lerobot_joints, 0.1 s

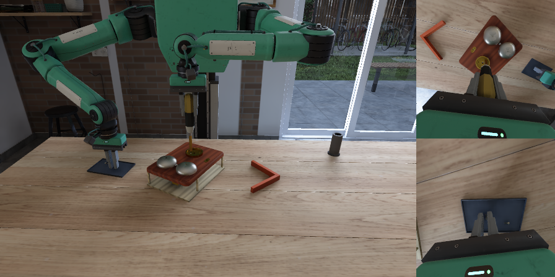R joints 61 59 -98 113 -118 67 -114, 447 -298 24, 0 0 -100, -9 -100 0, 9. L joints 82 20 -89 113 82 -90 94, 456 -6 238, -1 0 -100, 3 -100 0, 28. Torso joints 699. Base. Camera 1284 92 537, -90 -4 -43, -4 100 -1
{"right_j1.pos": 61.4, "right_j2.pos": 59.0, "right_j3.pos": -98.4, "right_j4.pos": 113.0, "right_j5.pos": -118.4, "right_j6.pos": 66.6, "right_j7.pos": -114.2, "right_grip.pos": 8, "left_j1.pos": 81.9, "left_j2.pos": 19.9, "left_j3.pos": -89.3, "left_j4.pos": 112.6, "left_j5.pos": 82.1, "left_j6.pos": -90.5, "left_j7.pos": 94.1, "left_grip.pos": 26, "t1.pos": 698.9, "forward.pos": 0.0, "left.pos": 0.0, "turn_left.pos": 0.0}

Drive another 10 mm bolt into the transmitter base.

{"right_j1.pos": 61.0, "right_j2.pos": 58.9, "right_j3.pos": -98.5, "right_j4.pos": 112.5, "right_j5.pos": -118.7, "right_j6.pos": 66.0, "right_j7.pos": -114.3, "right_grip.pos": 9, "left_j1.pos": 82.0, "left_j2.pos": 19.8, "left_j3.pos": -89.2, "left_j4.pos": 112.6, "left_j5.pos": 82.2, "left_j6.pos": -90.6, "left_j7.pos": 94.2, "left_grip.pos": 0, "t1.pos": 699.0, "forward.pos": 0.0, "left.pos": 0.2, "turn_left.pos": 0.0}
